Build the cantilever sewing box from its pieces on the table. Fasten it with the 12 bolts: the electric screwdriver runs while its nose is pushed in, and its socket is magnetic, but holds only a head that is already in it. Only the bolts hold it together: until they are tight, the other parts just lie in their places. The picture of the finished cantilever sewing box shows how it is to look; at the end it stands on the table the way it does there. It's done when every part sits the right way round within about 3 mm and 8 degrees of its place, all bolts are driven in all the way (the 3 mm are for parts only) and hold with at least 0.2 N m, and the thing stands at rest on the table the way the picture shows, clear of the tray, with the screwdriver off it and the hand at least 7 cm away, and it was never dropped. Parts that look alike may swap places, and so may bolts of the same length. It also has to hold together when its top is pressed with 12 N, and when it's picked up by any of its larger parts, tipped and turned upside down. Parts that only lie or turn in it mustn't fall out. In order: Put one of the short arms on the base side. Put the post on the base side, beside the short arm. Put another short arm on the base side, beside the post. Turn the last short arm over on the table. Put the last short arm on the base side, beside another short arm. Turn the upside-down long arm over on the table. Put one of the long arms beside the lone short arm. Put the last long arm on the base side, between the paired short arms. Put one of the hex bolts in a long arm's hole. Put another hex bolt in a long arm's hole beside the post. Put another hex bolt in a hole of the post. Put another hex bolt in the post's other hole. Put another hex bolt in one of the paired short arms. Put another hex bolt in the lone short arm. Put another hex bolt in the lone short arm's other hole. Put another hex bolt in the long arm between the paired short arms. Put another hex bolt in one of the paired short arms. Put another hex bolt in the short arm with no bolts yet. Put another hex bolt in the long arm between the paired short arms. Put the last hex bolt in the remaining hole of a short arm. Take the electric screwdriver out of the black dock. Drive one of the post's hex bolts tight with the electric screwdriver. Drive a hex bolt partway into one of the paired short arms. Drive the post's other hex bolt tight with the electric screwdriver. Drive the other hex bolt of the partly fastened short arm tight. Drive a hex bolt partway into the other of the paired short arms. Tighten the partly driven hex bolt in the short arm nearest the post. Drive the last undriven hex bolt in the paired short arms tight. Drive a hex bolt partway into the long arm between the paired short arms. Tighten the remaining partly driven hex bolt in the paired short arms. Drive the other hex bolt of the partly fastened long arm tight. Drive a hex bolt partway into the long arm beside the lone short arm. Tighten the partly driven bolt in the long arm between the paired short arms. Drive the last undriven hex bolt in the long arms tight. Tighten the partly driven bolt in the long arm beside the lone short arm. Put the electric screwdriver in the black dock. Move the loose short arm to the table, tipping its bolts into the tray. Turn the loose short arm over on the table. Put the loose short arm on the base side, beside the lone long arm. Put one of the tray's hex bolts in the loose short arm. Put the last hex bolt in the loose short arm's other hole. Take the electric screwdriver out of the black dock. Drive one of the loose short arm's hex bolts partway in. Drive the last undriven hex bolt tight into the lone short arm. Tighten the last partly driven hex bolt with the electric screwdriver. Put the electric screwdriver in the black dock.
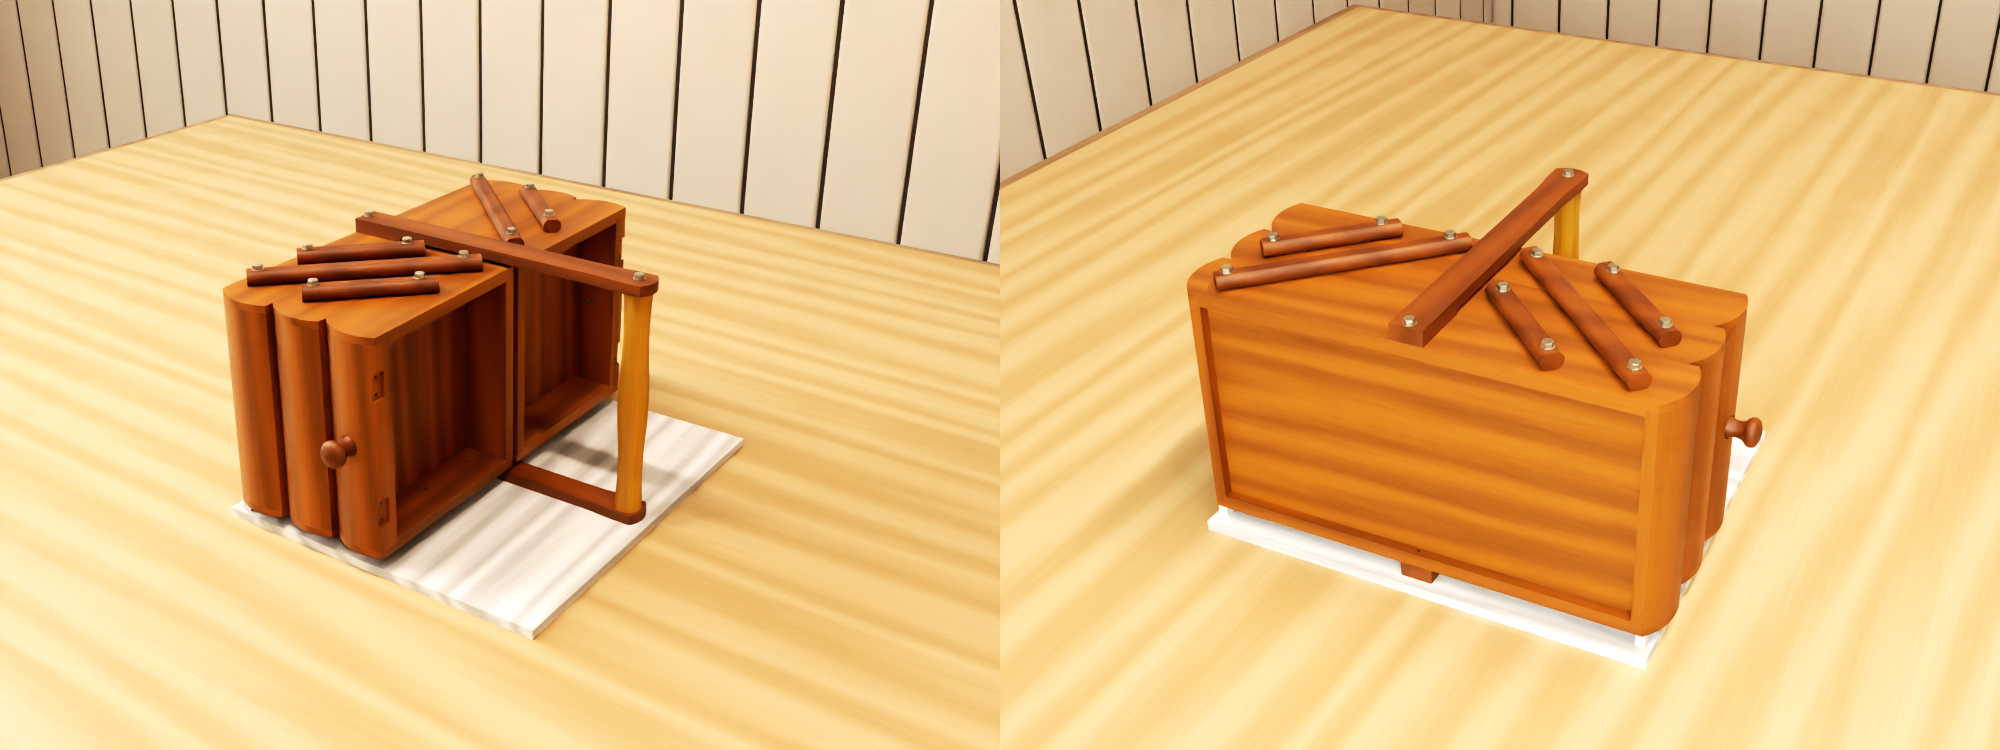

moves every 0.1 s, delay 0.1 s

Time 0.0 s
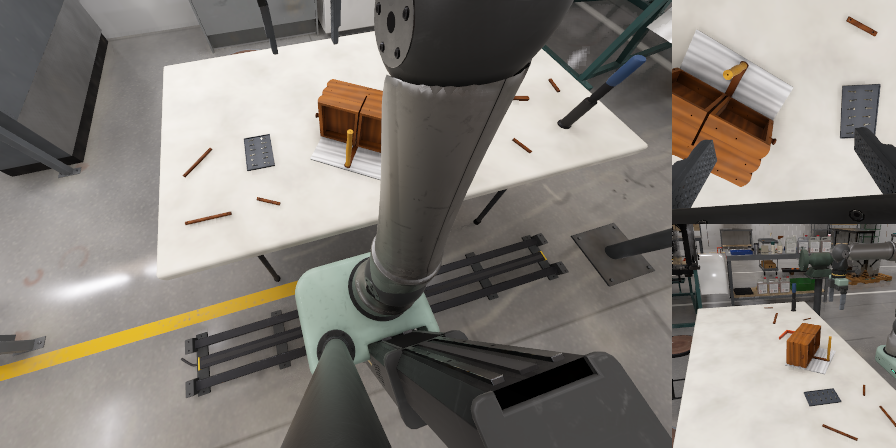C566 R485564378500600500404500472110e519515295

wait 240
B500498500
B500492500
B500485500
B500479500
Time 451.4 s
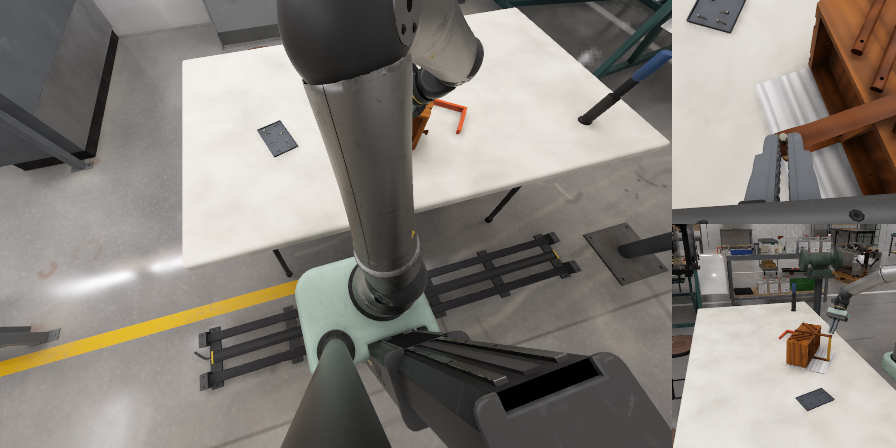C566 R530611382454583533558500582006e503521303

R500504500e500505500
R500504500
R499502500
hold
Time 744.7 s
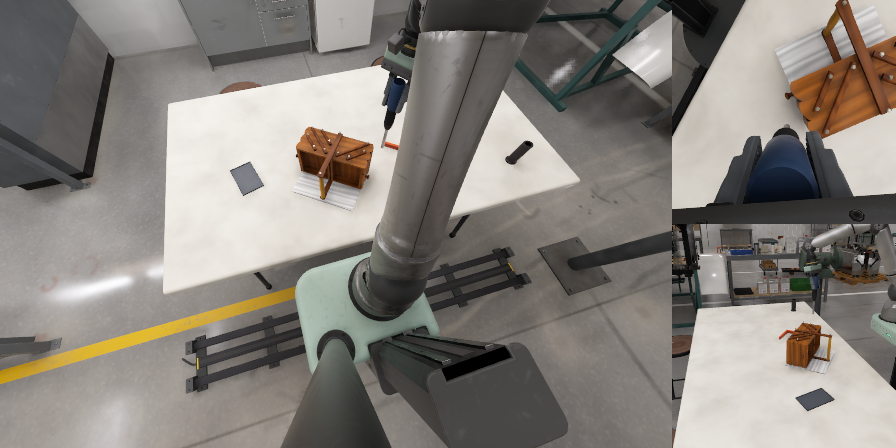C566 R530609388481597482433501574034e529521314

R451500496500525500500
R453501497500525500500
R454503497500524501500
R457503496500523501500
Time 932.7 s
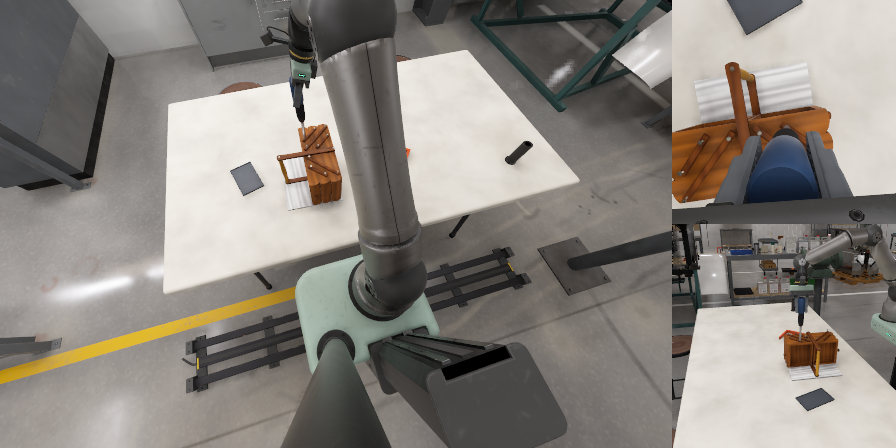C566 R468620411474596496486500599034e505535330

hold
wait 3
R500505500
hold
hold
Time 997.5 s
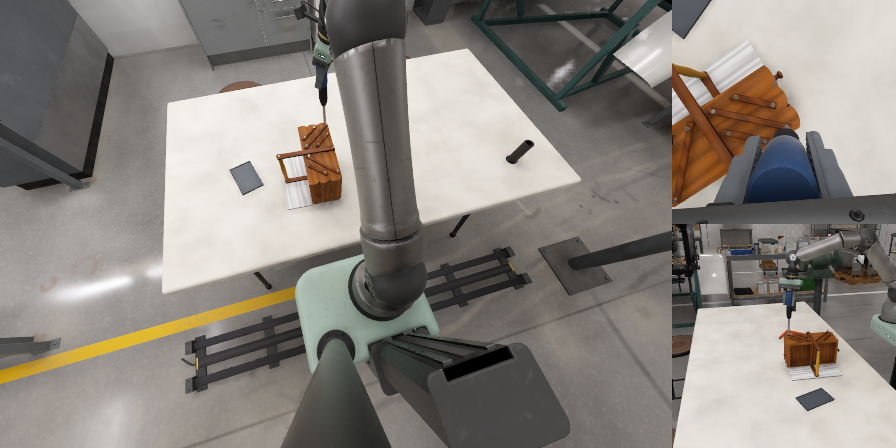C566 R487616427475596507527500596034e509537335

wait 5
R500502500
R500504500
R500506500
hold
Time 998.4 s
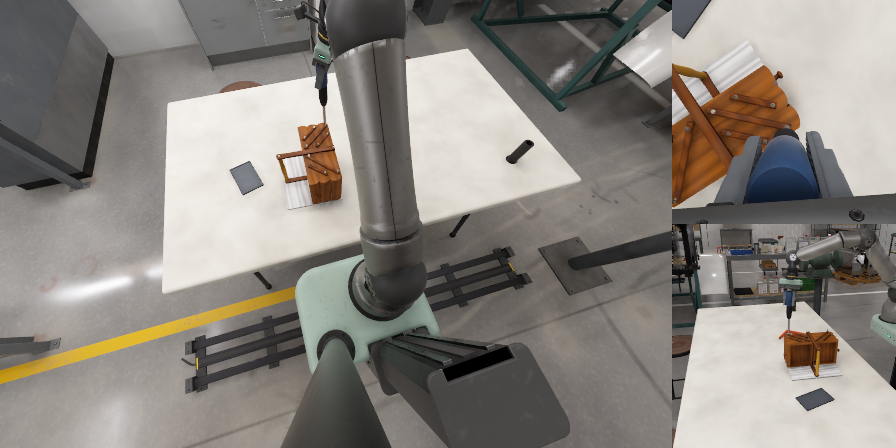C566 R487617427475596507527500596034e509538335

R500504500
R499505500
hold
hold
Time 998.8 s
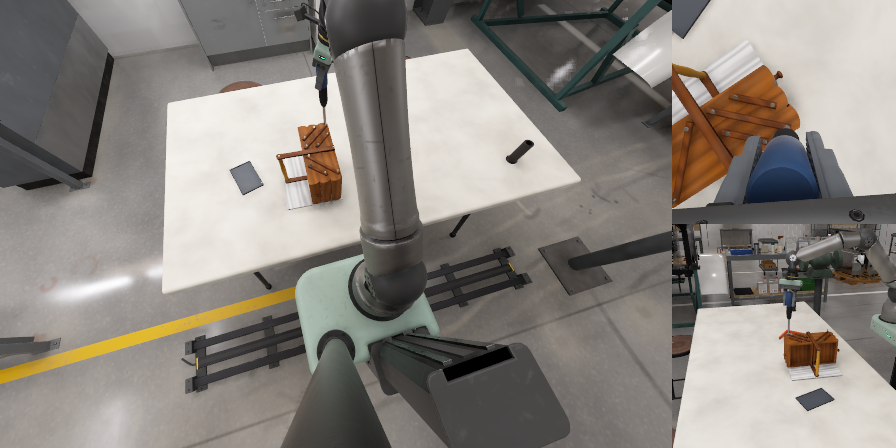C566 R487617427475597507527500596034e509538335

R500504500
R500505500
hold
hold
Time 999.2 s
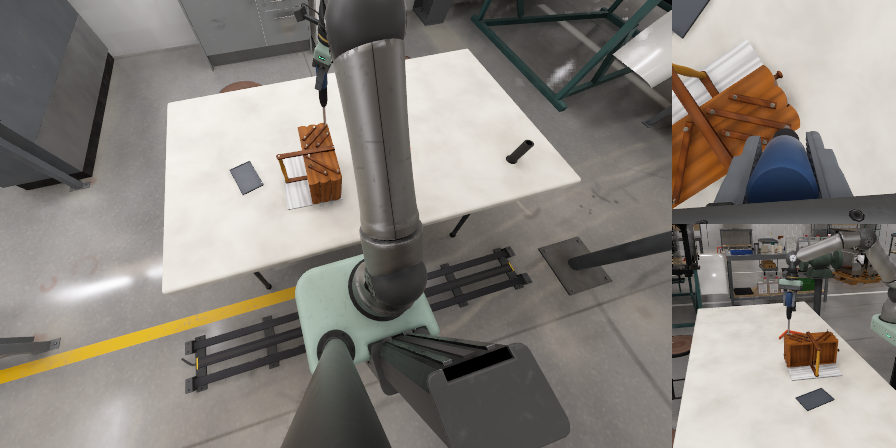C566 R487617427475596507527500596034e509538335

hold
R500505500
hold
hold
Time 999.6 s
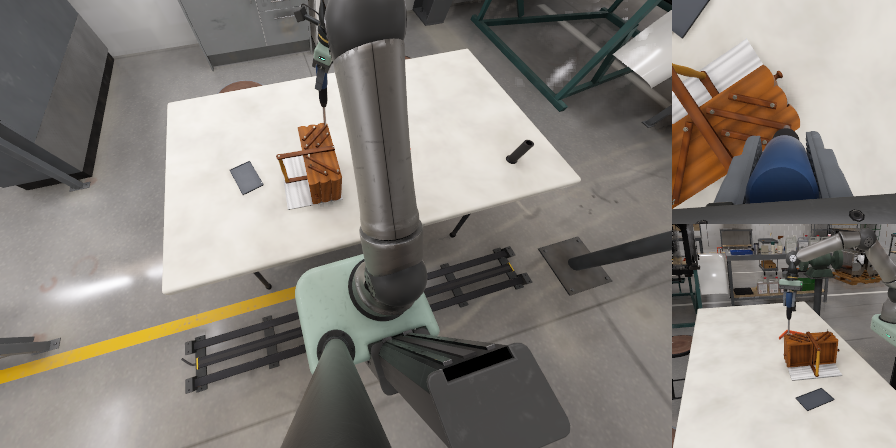C566 R487617427475596507527500596034e509538336

R499505500
hold
hold
hold
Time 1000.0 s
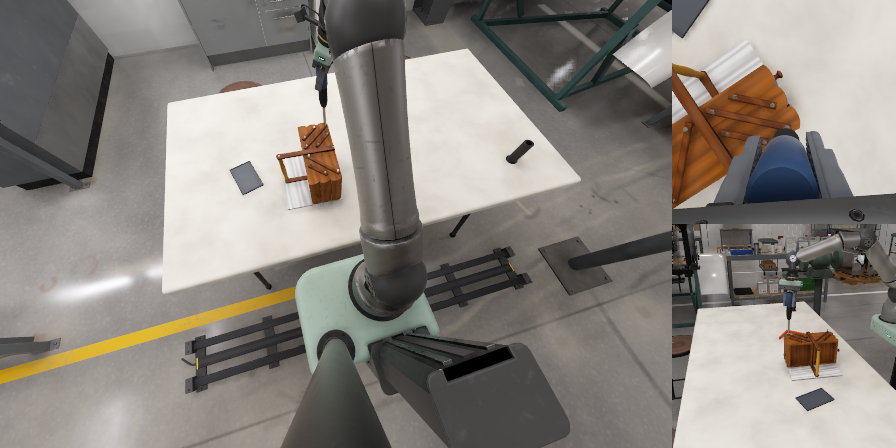C566 R487617427475597507527500596034e509538336

R500505500
hold
hold
hold
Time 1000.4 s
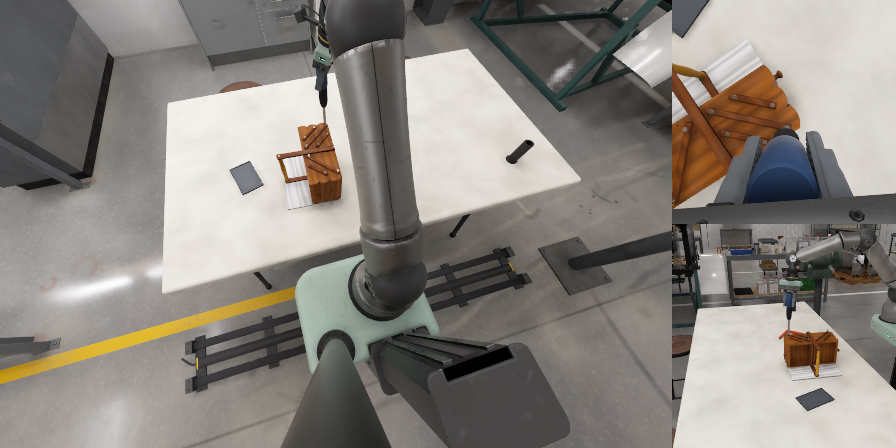C566 R487618427475596507527500596034e509538336

hold
hold
hold
hold
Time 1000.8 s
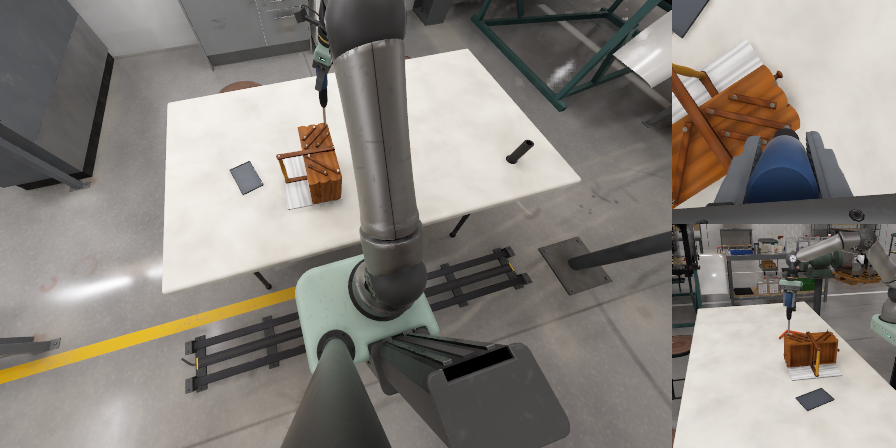C566 R487618427475596507527500596034e509538336

hold
hold
hold
hold
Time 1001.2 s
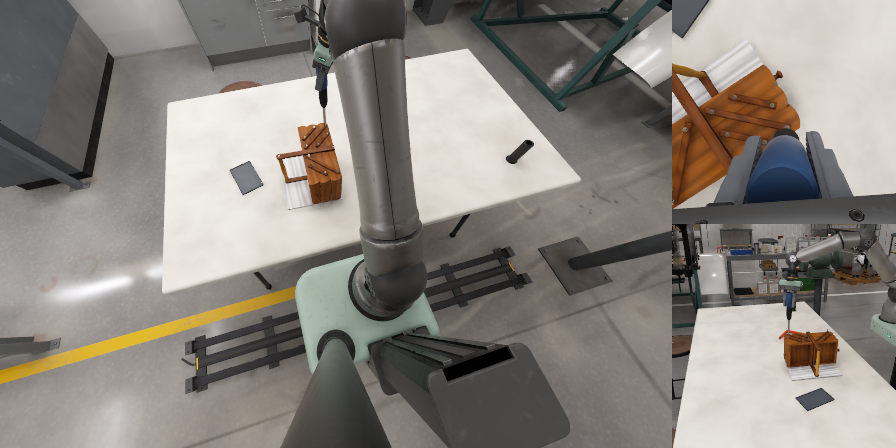C566 R487618427475596507527500596034e509538336

hold
hold
hold
hold
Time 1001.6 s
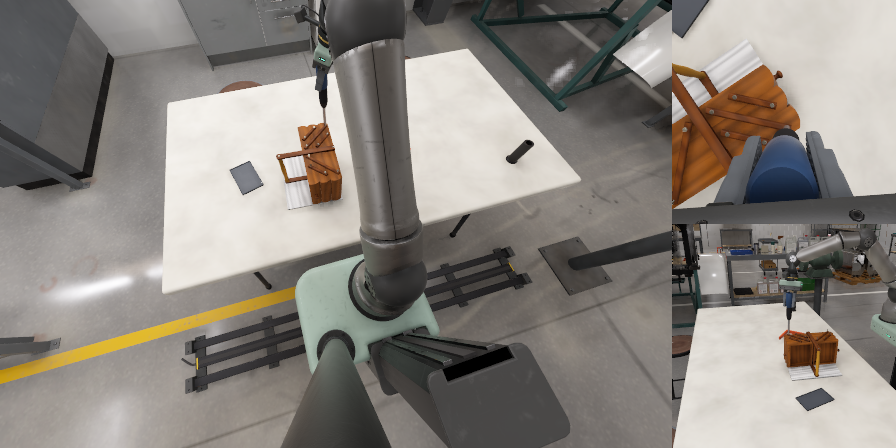C566 R487618427475596507527500596034e509538336

hold
hold
hold
hold
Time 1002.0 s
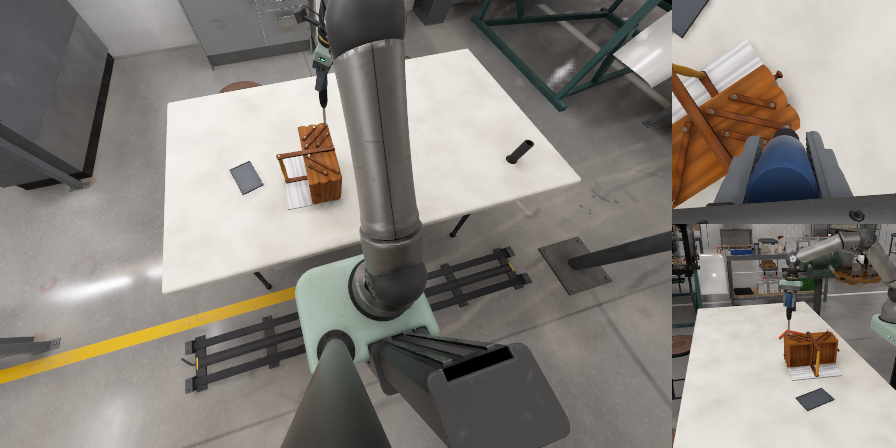C566 R487618427475596507527500596034e509538336

hold
R500504500
R500505500
hold
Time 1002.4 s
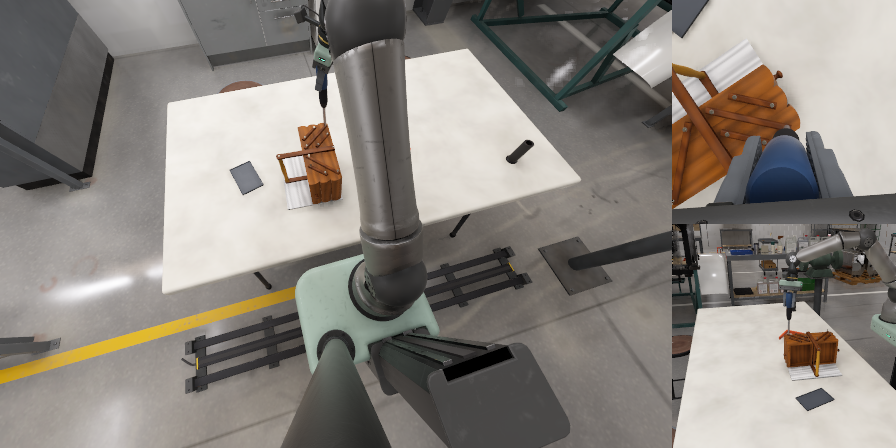C566 R487618427475596507527500596034e509538336

hold
R499505500
hold
hold
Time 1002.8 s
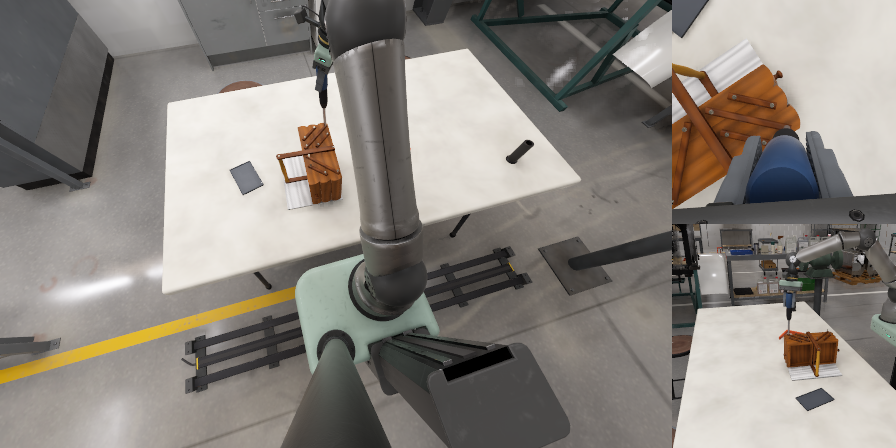C566 R487618427475596507527500596034e509538336

hold
hold
hold
hold
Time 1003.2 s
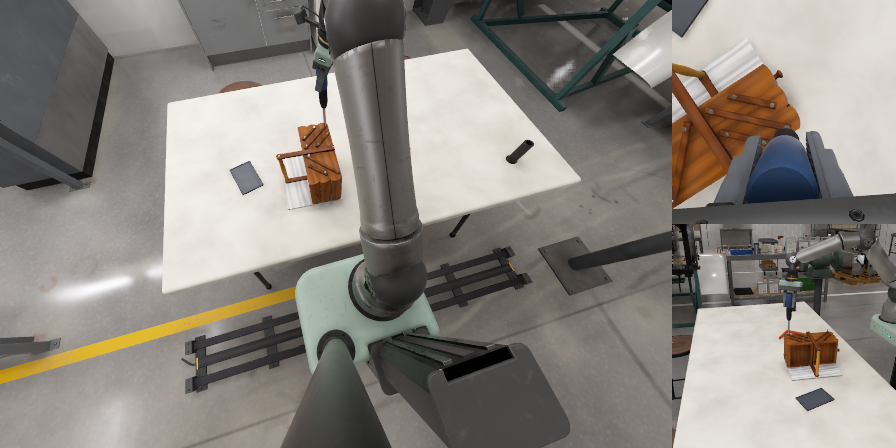C566 R487618427475596507526500597034e509538336

R500505500
hold
hold
hold
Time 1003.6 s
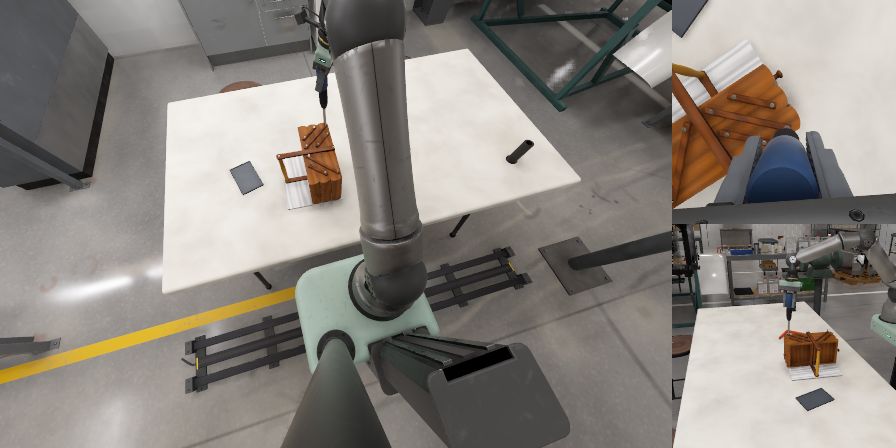C566 R487619427474596507527500596034e509538336

hold
hold
R499505500
hold
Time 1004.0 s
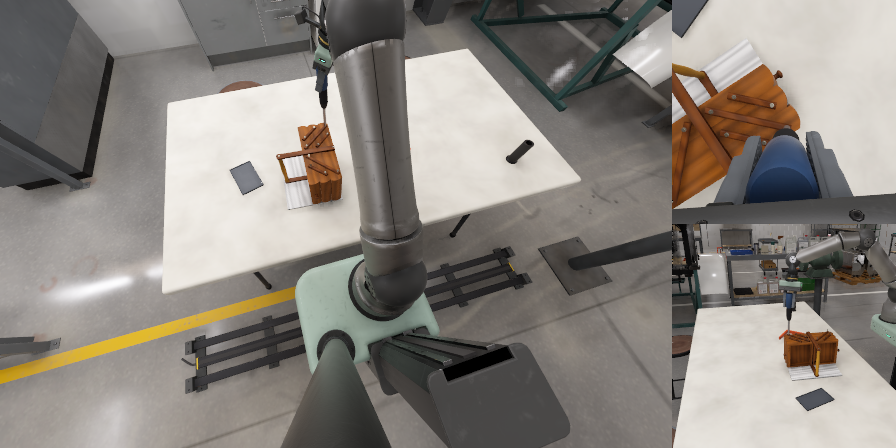C566 R487619427475596507527500596034e509538336

hold
hold
hold
hold
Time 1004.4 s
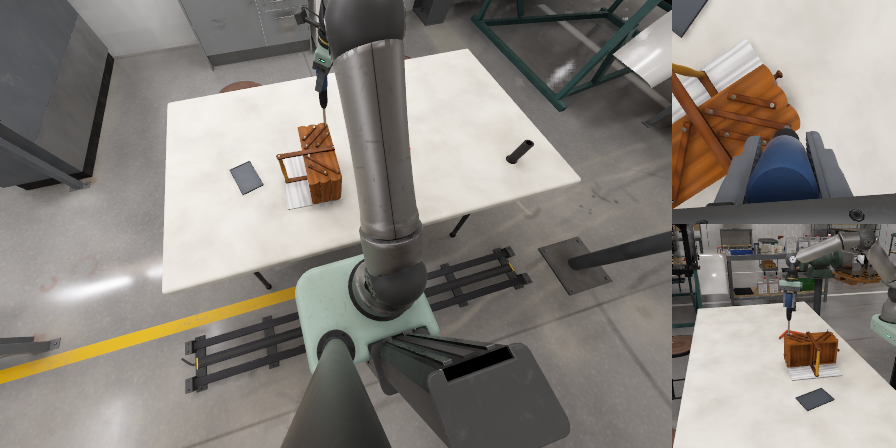C566 R487619427475596507527500596034e509538336

hold
hold
hold
hold
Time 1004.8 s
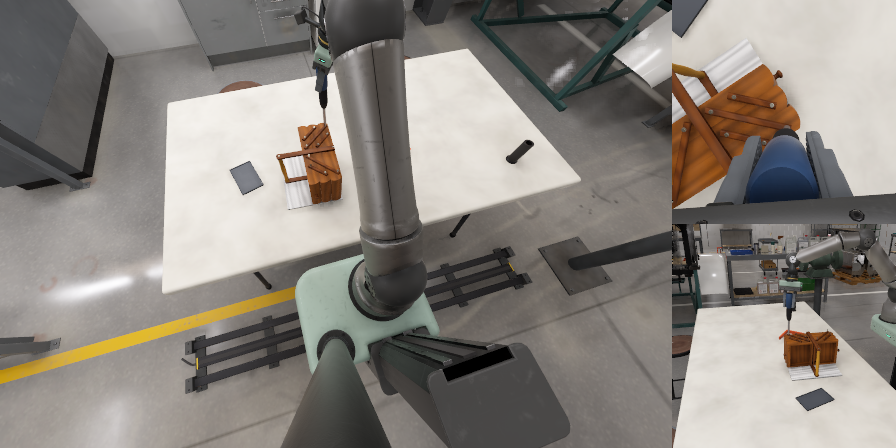C566 R487619427475596507527500596034e509538336

hold
hold
hold
hold
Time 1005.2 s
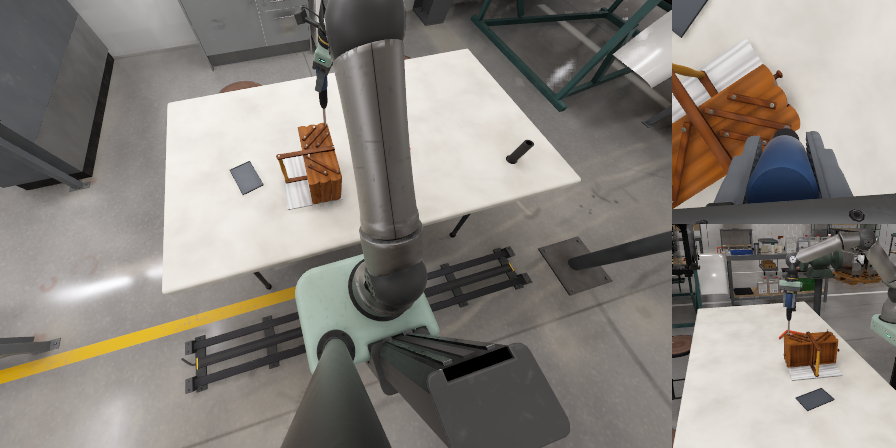C566 R487619427475596507527500596034e509538336

hold
hold
hold
hold
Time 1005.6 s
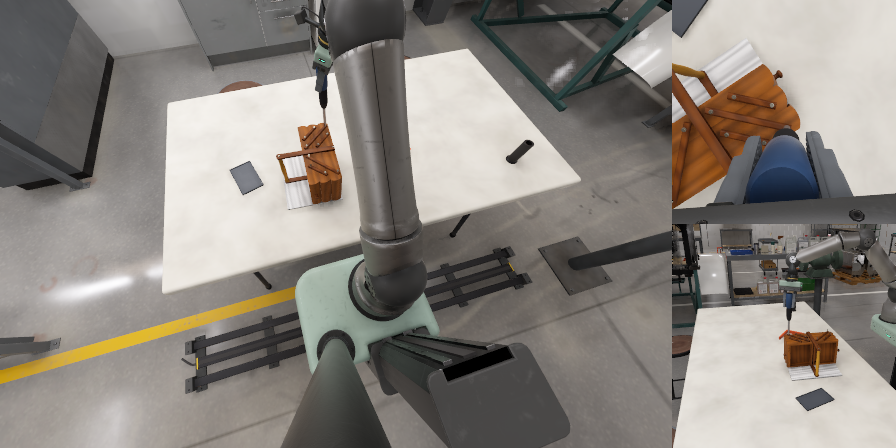C566 R487619427475596507527500596034e509538336

hold
hold
hold
hold
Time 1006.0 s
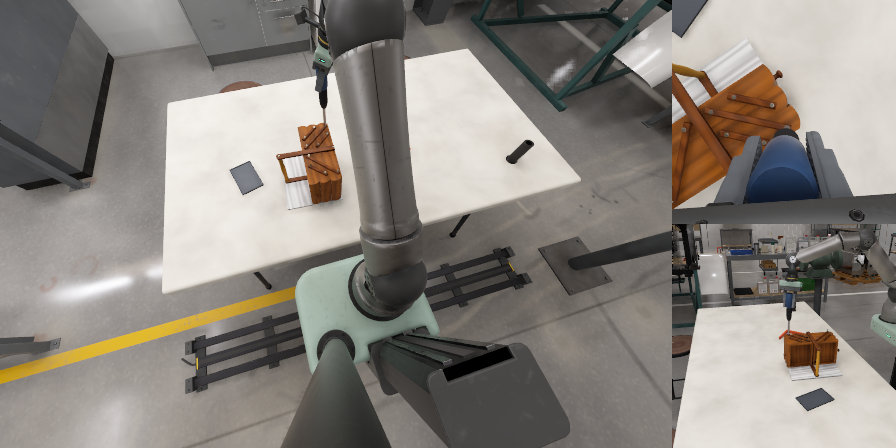C566 R487619427475596507527500596034e509538336

hold
hold
hold
R500503500500498500500
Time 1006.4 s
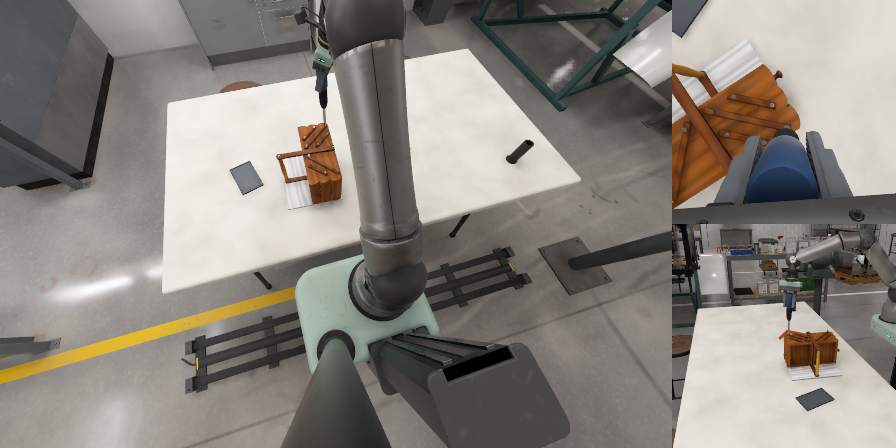C566 R487619427475596507527500596034e509538336

R500501500500496500500
R500500499500494500500
R499500499500492500500
R499500499500494500500
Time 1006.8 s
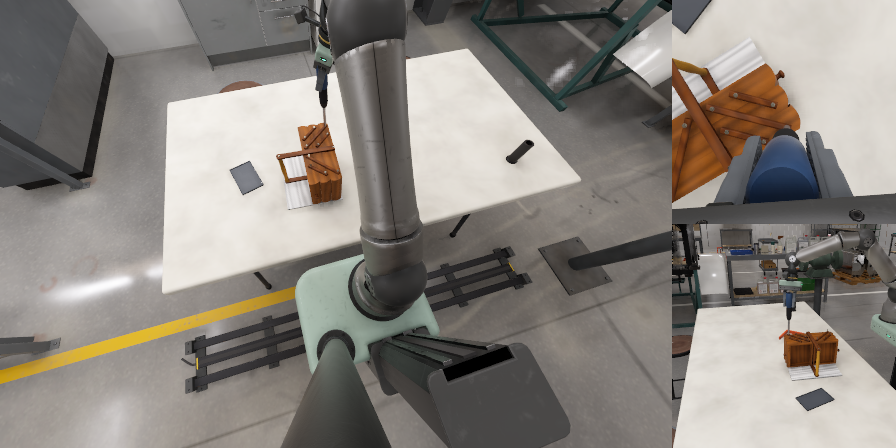C566 R487618427474596505520500598034e510538336

R499499500500496500500
R500498500
R500496500
R500495500500500500500
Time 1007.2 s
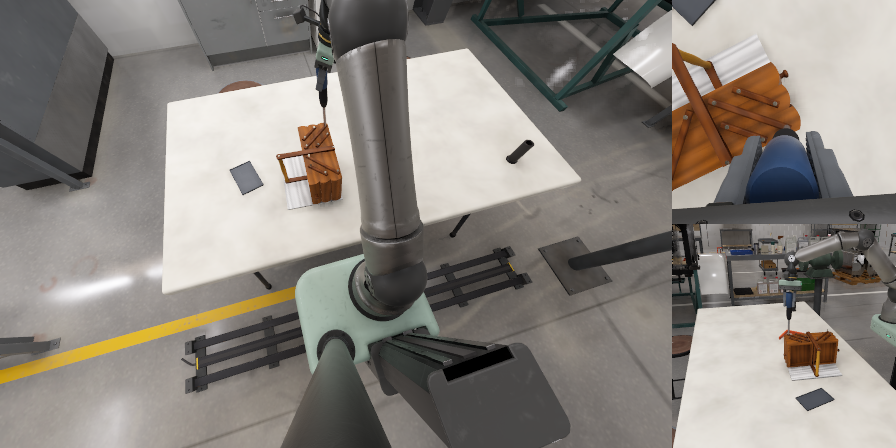C566 R487617426474596504515500599034e510539336

hold
R500495499
hold
R500499500
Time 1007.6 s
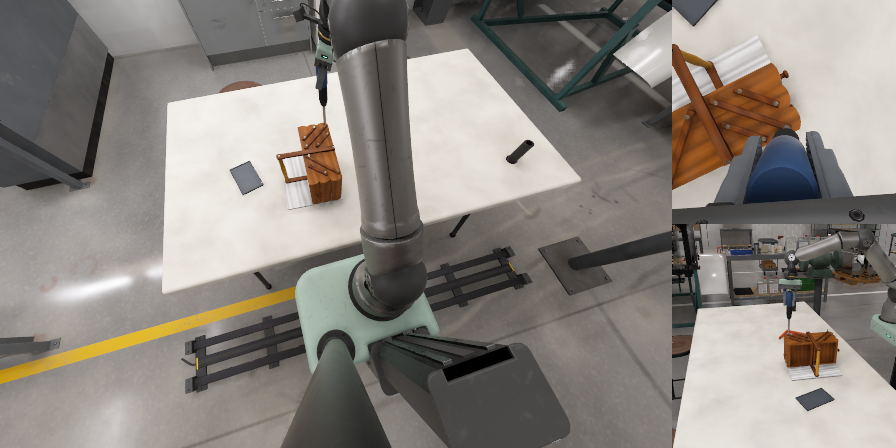C566 R487616426474597504515500599034e510538336

hold
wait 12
R500495498500501500500
R499490495
R496489486500502500500
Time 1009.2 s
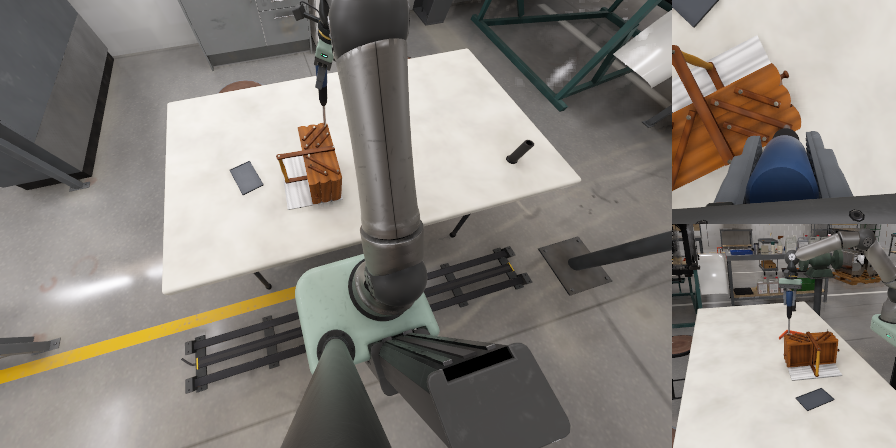C566 R487614425474596504516500599034e510537335

R492492476500504500500
R489493467500505500500
R488494462500504500500
R488497462499503500500
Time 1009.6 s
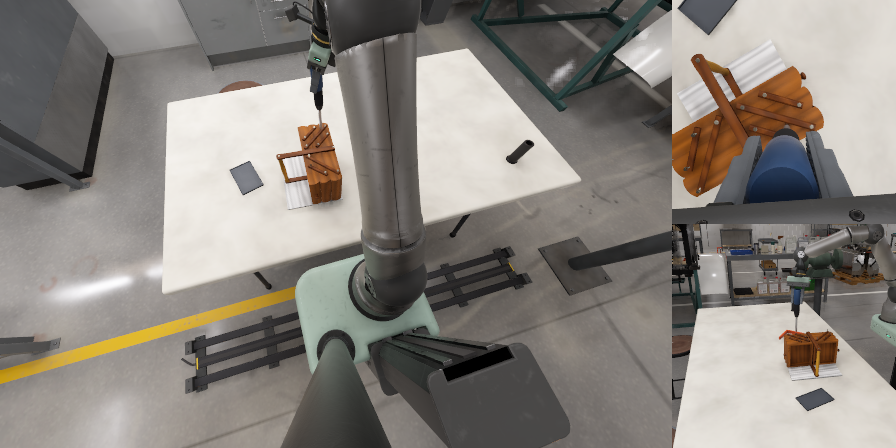C566 R482612410474596506523500597034e510528323

R489499464499503500500
R491501470500503500500
R493501474500502500500
R495500480499502500500
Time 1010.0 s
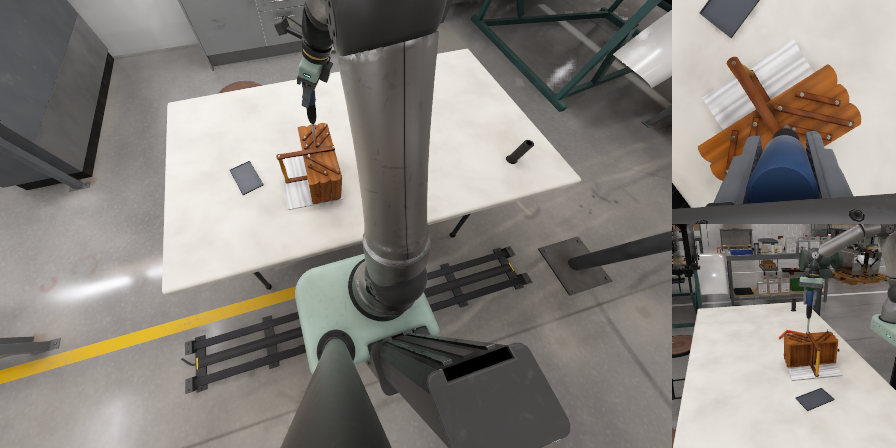C566 R478612399474596507526500596034e511522312

R495500484499502500500
R496501487500502500500
R497501489
R499501492500501500500
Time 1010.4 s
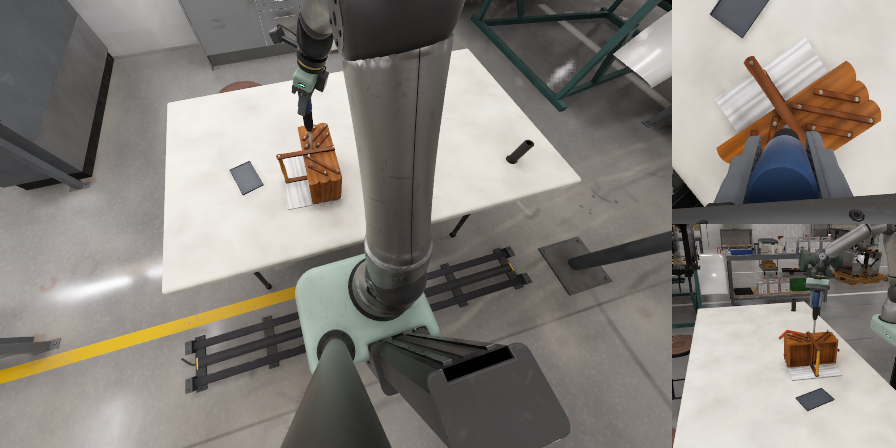C566 R476613392475596507529500596034e512520307

R499501495500502500500
R499502497
R500502499
hold
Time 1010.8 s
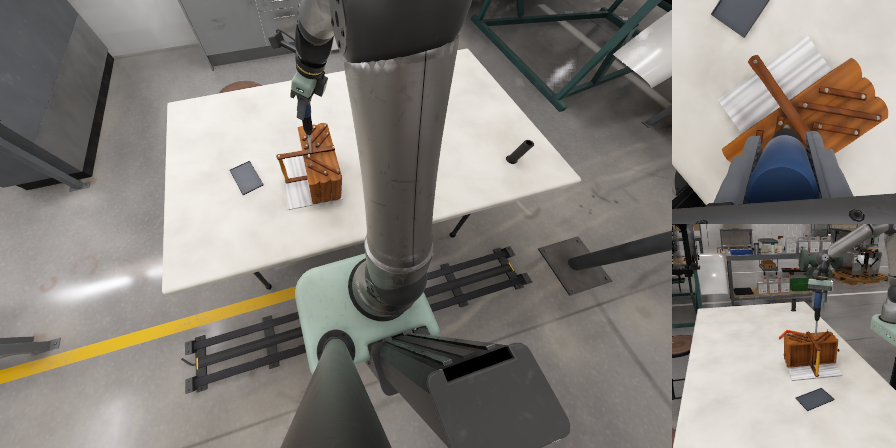C566 R476614391475596508531500595034e512520306

hold
R500499500
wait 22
R498500498
R497500497
R496500497
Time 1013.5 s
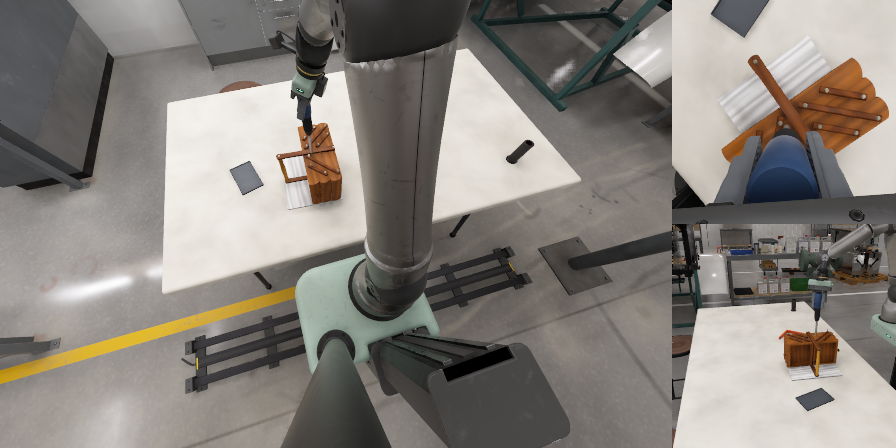C566 R476614391475596508531500595034e511520306

R497499497
R497499497
R498500498
R498500499
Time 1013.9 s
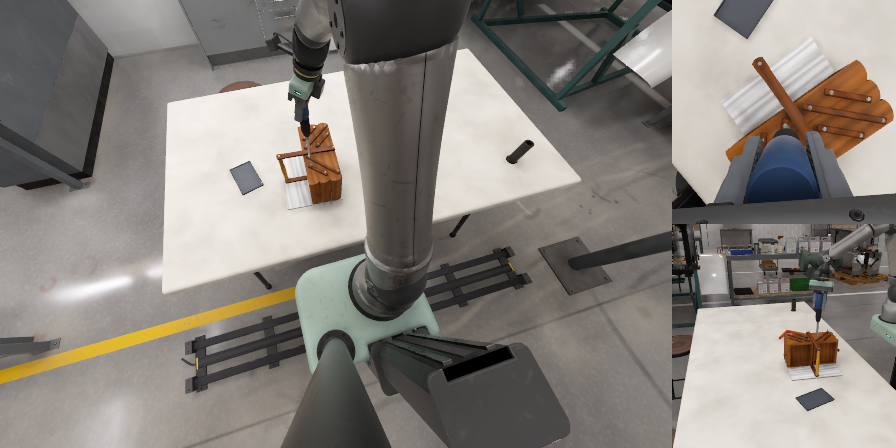C566 R474615389475596508531500595034e511520306

R498500499
hold
hold
hold
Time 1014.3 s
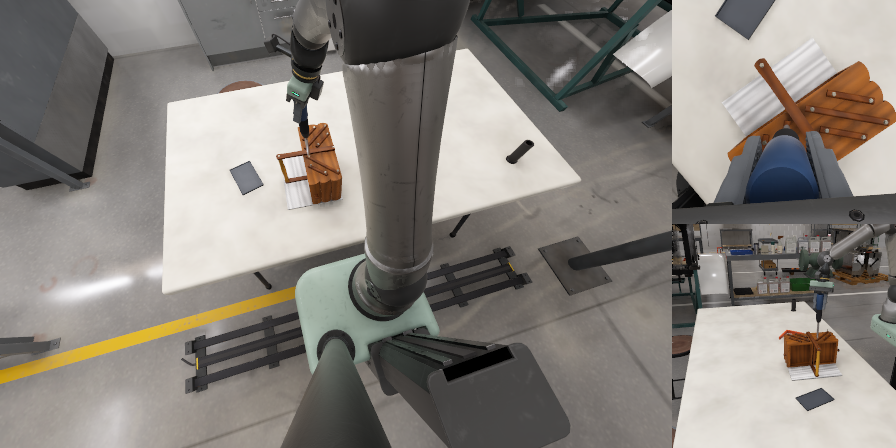C566 R474615389475596508531500595034e511520306

hold
hold
hold
hold
hold
hold
hold
hold
hold
hold
hold
hold
hold
hold
hold
hold
R500499501
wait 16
R501500500
R501502500
hold
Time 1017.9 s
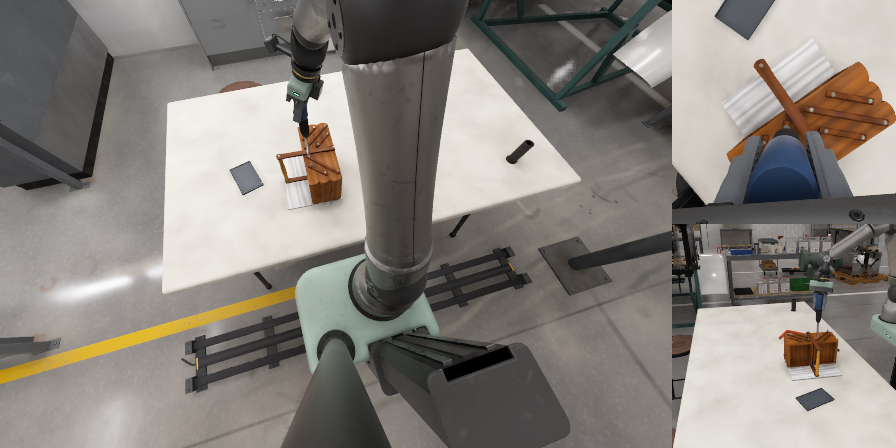C566 R474615389475596508531500595034e511520306

hold
hold
hold
hold
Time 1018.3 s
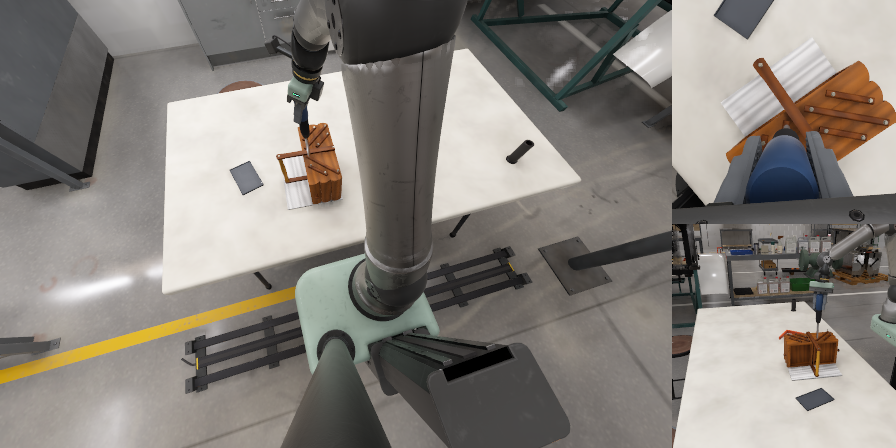C566 R474616389475596508531500595034e511520306

hold
hold
hold
hold
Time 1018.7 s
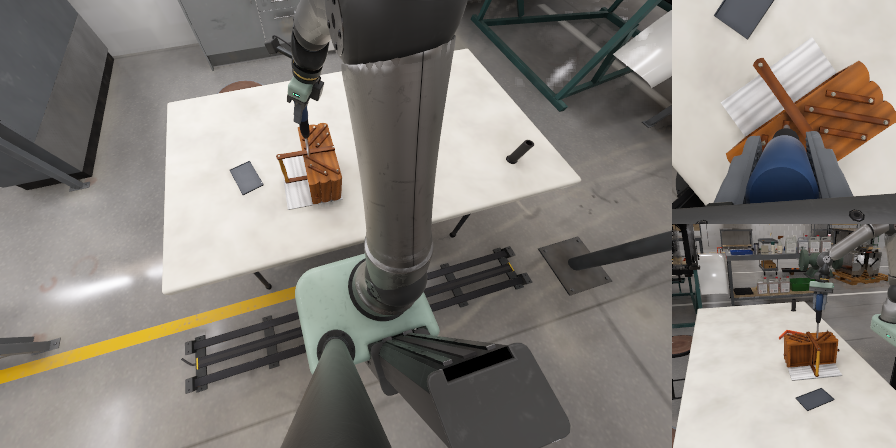C566 R474616389475596508531500595034e511520306

hold
hold
hold
hold
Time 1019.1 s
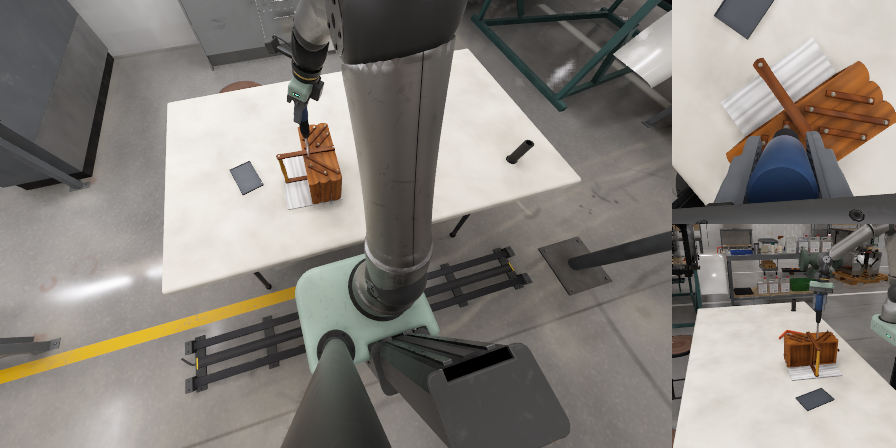C566 R474616389475596508531500595034e511520306

hold
hold
hold
hold
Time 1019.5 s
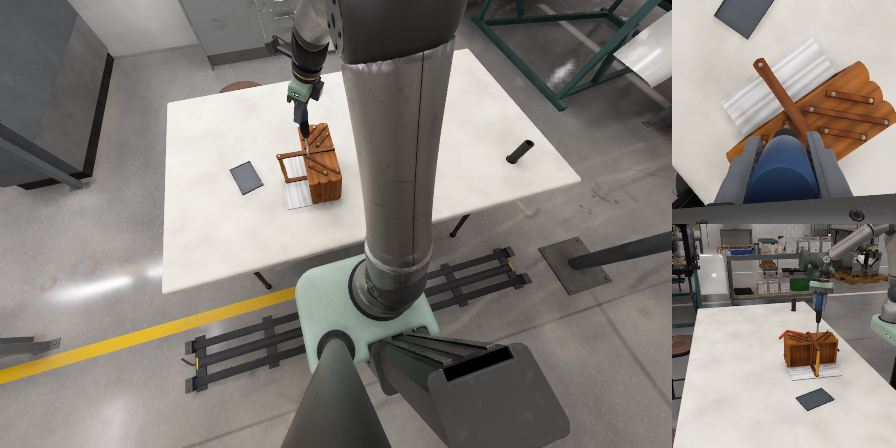C566 R474616389475596508531500595034e511520306

R499500497
R498501494
R498500495
R499500497499500500500
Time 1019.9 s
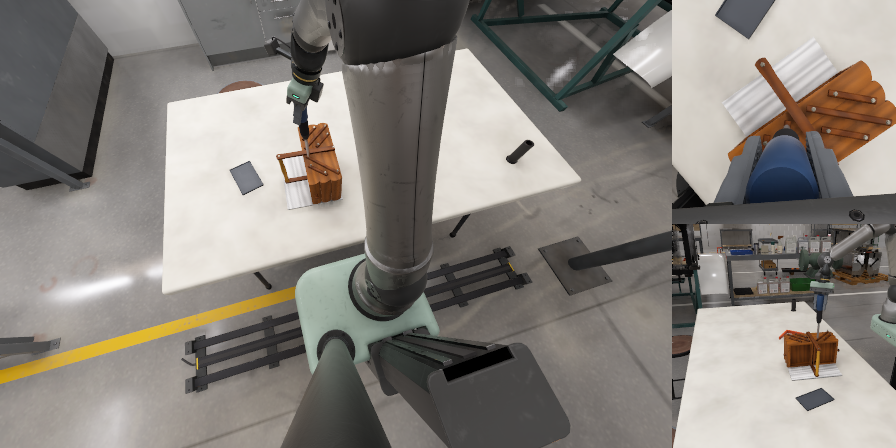C566 R473616388475596509531500595034e511520305

R500500501
R502500503
R502500504
hold
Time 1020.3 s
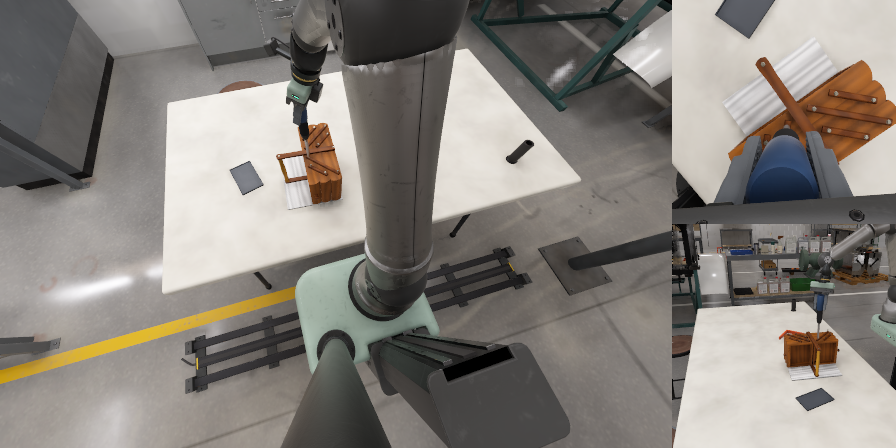C566 R474616389475596507531501595034e511520306

R499500499
R498500496
R497500496
R498500498
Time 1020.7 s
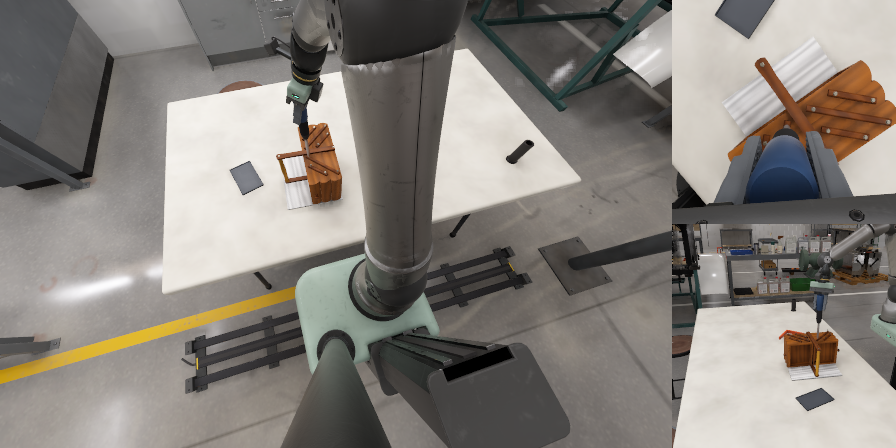C566 R473616388475597508531500595034e511520305

R500500501
R502500503
R502500502
R500500500
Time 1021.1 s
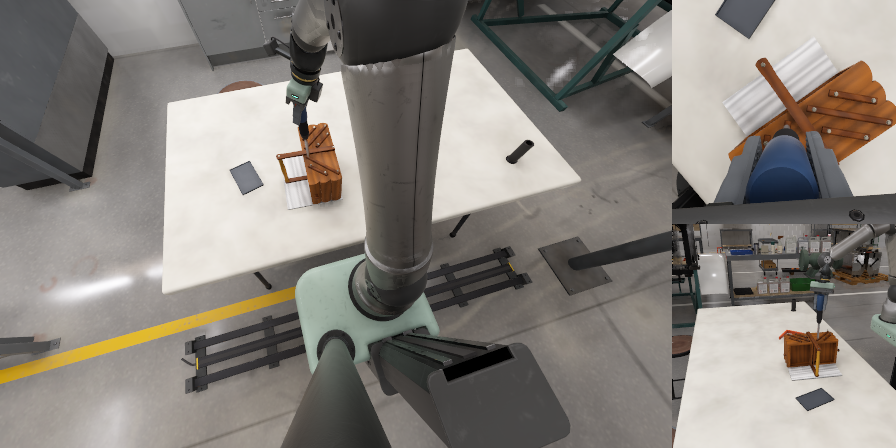C566 R473616389475597507531501595034e511520306

R500500498
R500500499
hold
hold
